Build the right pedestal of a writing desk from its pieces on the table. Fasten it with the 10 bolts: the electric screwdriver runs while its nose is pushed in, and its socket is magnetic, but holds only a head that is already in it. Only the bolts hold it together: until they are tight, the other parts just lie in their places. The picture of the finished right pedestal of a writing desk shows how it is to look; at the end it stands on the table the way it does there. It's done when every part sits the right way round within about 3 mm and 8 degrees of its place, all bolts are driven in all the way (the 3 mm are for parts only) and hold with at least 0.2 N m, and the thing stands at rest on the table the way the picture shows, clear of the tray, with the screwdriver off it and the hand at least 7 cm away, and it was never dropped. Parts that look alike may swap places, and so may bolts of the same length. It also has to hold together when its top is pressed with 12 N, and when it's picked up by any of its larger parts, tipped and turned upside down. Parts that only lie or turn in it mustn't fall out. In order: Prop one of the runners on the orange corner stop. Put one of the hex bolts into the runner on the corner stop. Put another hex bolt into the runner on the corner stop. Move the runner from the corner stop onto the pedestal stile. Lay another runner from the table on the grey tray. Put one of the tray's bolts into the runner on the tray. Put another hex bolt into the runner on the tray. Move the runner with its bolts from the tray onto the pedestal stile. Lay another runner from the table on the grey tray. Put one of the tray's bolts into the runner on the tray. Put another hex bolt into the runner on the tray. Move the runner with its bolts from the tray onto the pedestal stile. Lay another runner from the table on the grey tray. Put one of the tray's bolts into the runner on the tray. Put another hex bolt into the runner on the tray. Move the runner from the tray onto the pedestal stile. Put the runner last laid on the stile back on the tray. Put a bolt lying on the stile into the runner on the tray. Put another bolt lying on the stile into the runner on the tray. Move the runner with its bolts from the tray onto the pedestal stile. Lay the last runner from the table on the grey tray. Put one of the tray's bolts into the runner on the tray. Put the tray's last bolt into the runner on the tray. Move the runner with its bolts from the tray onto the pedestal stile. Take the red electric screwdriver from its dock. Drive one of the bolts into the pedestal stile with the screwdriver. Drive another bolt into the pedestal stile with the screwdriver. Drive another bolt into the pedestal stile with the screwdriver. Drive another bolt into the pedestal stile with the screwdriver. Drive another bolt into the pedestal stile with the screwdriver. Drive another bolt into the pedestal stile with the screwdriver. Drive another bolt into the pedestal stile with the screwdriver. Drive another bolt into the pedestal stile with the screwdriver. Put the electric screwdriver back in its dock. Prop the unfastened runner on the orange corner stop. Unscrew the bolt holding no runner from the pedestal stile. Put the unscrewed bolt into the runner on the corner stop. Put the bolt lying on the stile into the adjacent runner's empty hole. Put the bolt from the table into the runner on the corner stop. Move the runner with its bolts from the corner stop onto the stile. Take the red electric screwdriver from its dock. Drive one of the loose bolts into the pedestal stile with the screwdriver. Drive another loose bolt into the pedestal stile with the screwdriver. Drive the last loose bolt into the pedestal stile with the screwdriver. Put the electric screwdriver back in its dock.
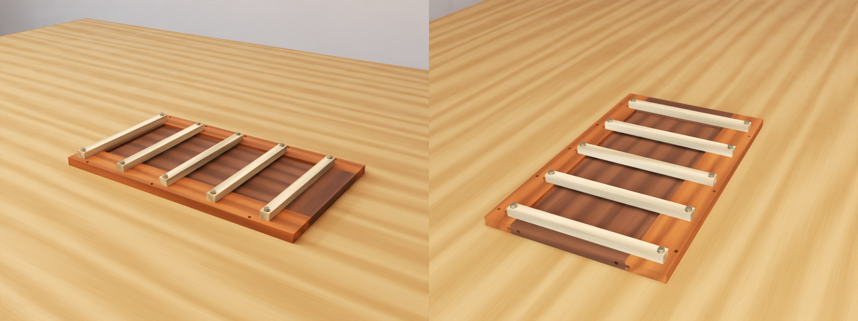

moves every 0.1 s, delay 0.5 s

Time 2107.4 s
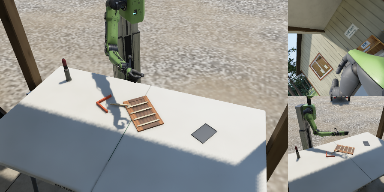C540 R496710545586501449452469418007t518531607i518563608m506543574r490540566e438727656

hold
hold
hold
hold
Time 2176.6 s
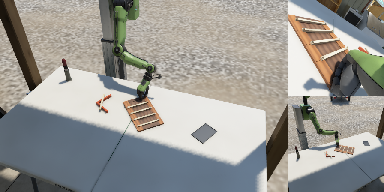C540 R501793595498600498434498425000t518536605i519555607m506544573r490541565e457728655

Rm500500497
Rm500500497r500501497
Rm500500497
Rm500501498r500501498
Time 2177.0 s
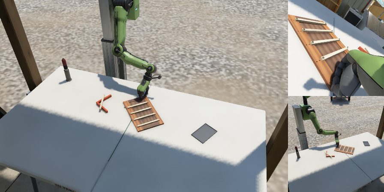C540 R501793595499600498434498425000t518537605i519554607m506544569r490541561e457728655

Rm500501498r500501499
Rm500501499r500501499
Rr500501499
hold
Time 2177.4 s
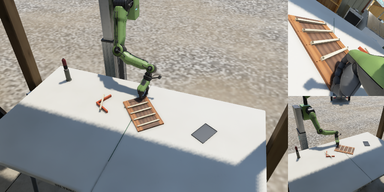C540 R501793595499600498434498425000t518537605i519554607m506544565r490541558e457728655

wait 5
Rt501505498i501496498m500500501
Rt500500499i500502499m500500502r500500502
Rt500497500i500505500r500499502
Rm500500503r500499503
Rt501497501i499503501
Rm500500502r500500502
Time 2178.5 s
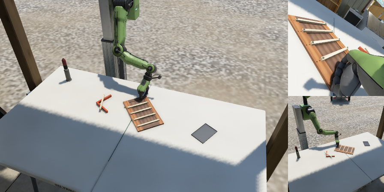C540 R501793595499600498434498425000t518537605i519554607m506545563r490543556e457728655

Rt502499500m500500502
Rt501501500i500498500r500500501
Rt500504499i500495499r500500501
Rt500507498i501491498
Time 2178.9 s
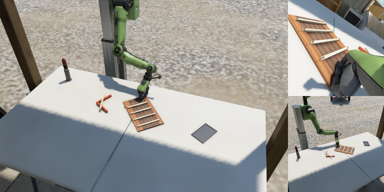C540 R501793595498600498434498425001t518535605i520558607m506545566r490542558e457728655

Rt499507498i502492498m500500501
Rr500500501
Rt499505498i501494497
Rt498505498
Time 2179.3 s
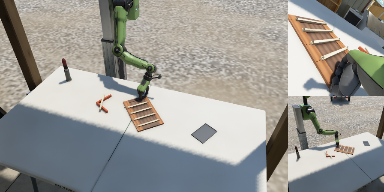C540 R501793595498600498434498425002t520535605i519558607m506545568r490542560e457728655

hold
Rt498505498i502494497
Rt498506498m500500501
hold
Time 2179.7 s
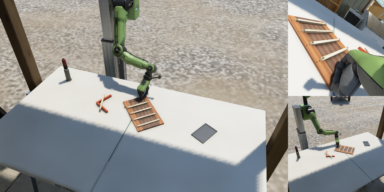C540 R501793595499600498434498425000t519539604i520553607m506545569r490542561e457727655

Rt499505499i500496499
Rt496499501i502501501
Rt494497501i503503501
Rt494496500i504506501
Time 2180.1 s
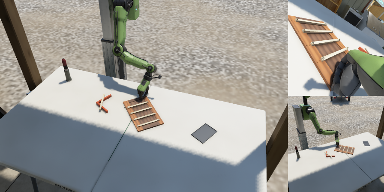C540 R501793595499600498434498425000t517540604i522551606m506545569r490542561e457728655

hold
Rt502497500i499505500
Rt506497500i494504500
Rt509497500i492503500
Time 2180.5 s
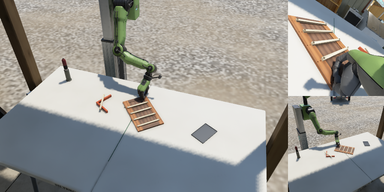C540 R501793595499600498434498425000t514541604i524550606m506545570r490542561e457728655

Rt507499500i494500500
Rt504502499i498496499
Rt501506498i500493498
Rt500508498i501491498
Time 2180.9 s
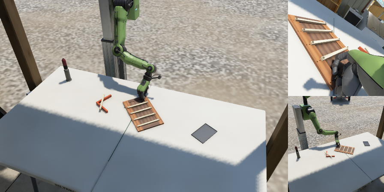C540 R501793595498600498434498425000t511537605i526556607m506545570r490542561e457728655

Rt498506499
Ri501494498
hold
Ri501496498
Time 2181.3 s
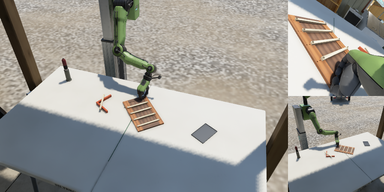C540 R501793595498600498434498425000t519536604i519556607m506545570r490542561e457728655

Rt498503498i502496498
hold
Rt497504499
Rt498505499i500496499
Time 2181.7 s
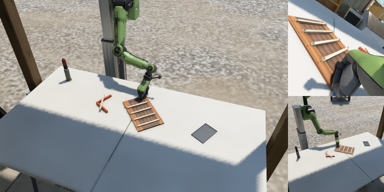C540 R501793595499600498434498425000t518541604i519551606m506545570r490542561e457728655

hold
Rt496498501i503502501
Rt493496500i504505501
Ri504506501
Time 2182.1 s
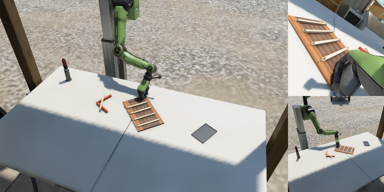C540 R501793595499600498434498425000t517541604i522550606m506545570r490542561e457728655

Rt499497500i501505500
Rt505497500i496504500
Rt509497500i493503500
Rt508498500i493502500
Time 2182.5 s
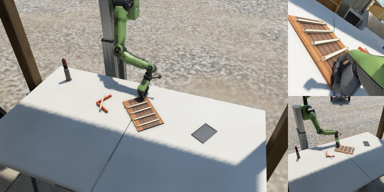C540 R501793595498600498434498425000t514540605i524550607m506545570r490542561e457728655

Rt505501499i497499499
Rt502504499i500494499
Rt500507498i501491498
Rt499507499i501492498
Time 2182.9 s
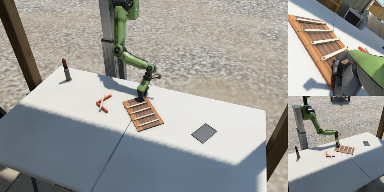C540 R501793595498600498434498425000t513536605i524557607m506545570r490542561e457728655

hold
Rt499503499
Rt498503499i501496498
hold
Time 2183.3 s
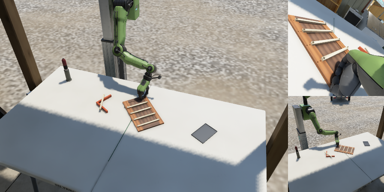C540 R501793595498600498434498425000t520537604i519555607m506545570r490542561e457728655

Rt497503498
Rt497504498i501496498
Ri502496498
hold
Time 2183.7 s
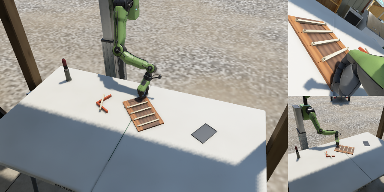C540 R501793595499600498434498425000t519541604i520552606m506545570r490542561e457728655

Rt496499501i503501501
Rt494497501i503504501
Rt494496501i504505501
Rt497496500i502505500
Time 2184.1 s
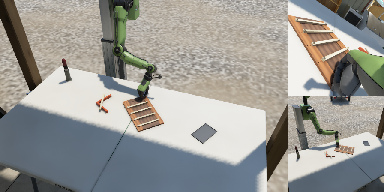C540 R501793595499600498434498425000t517541604i521551606m506545570r490542561e457728655

Rt503497499i498504500
Rt507497499i494504500
Rt509498500i493503500
Rt506500500i495500500
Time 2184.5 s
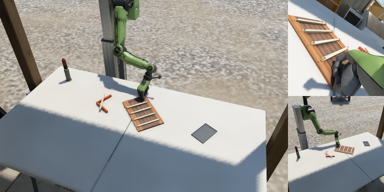C540 R501793595498600498434498425000t512539605i525552607m506545570r490542561e457728655

Rt503503500i498496499
Rt500506498i500492498
Rt500507498i501491498
Rt499505498
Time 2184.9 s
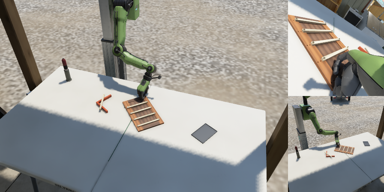C540 R501793595498600498434498425001t515535604i522558607m506545570r490542561e457728655

Rt499503499
Rt498503499
Ri501496498
Rt498504499i502496498
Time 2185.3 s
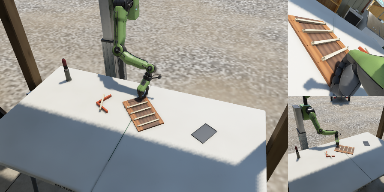C540 R501793595499600498434498425000t519539603i519554606m506545570r490542561e457728655

Rt498504499
Rt498505499
Ri500496499
hold
Rt495497500i503502501
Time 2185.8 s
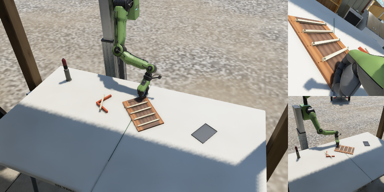C540 R501793595499600498434498425000t517541604i520551606m506545570r490542561e457728655

Rt493496500i505505501
Rt494495500
R500499500t500496500i500505500
Rt506497500i495504500
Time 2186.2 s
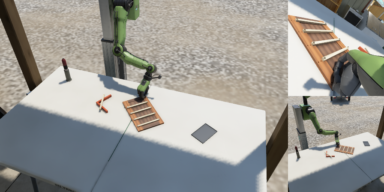C540 R501793596498600498434498425000t516541605i522550606m506545570r490542561e457728655

Rt509498500i492504500
Rt507499500i494501500
Rt504501499i497498499
Rt501505499i500493498
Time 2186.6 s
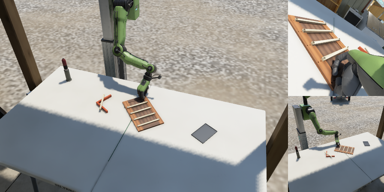C540 R501793595498600498434498425000t510537605i527554608m506545570r490542561e457728655

Rt500508498i501491497
Rt499507499
Rt499504499
Ri501495498
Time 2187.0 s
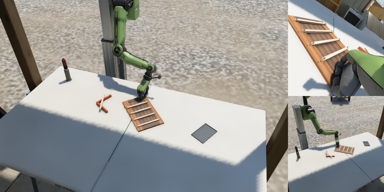C540 R501793595498600498434498425002t518535605i519558607m506545570r490542561e457728655

Rt498503498
Ri502495498
Rt498504498
Rt498505498
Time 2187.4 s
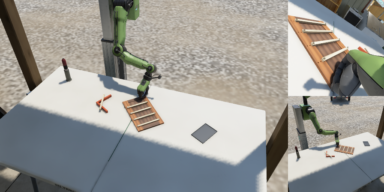C540 R501793595498600498434498425000t519540604i519553606m506545570r490542561e457728655

Ri500496499
Ri500496499
Rt496499501i503502501
Rt494497500i505505501
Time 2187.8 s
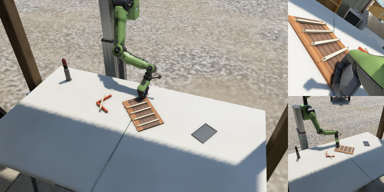C540 R501793595498600498434498425000t517541604i521550606m506545570r490542561e457728655

Rt494496500i504506501
Rt498496500
Rt504497500i497504500
Rt508497500i493504500
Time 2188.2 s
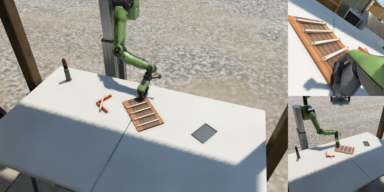C540 R501793595498600498434498425000t515541605i522549606m506545570r490542561e457728655

Rt509498500i493503500
Rt505500499i495499499
Rt502503499i499495498
Rt500507499i501491498
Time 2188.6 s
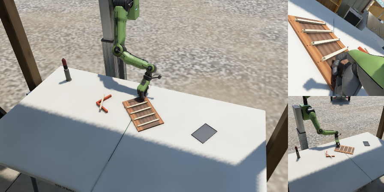C540 R501793595498600498434498425000t510537605i526555607m506545570r490542561e457728655

Rt499507499i501491498
hold
Ri501496498
Rt498504498
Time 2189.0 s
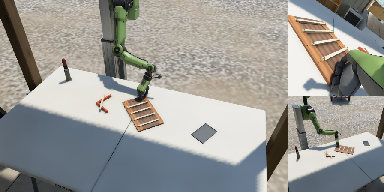C540 R501793595498600498434498425001t519535604i519558607m506545570r490542561e457728655

hold
Rt498504498i502495498
hold
Rt498505498
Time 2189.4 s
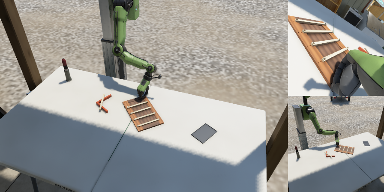C540 R501793595498600498434498425000t518540604i519552607m506545570r490542561e457728655

hold
Rt499504499
Rt498501499i501500499
Rt495497500i503503500
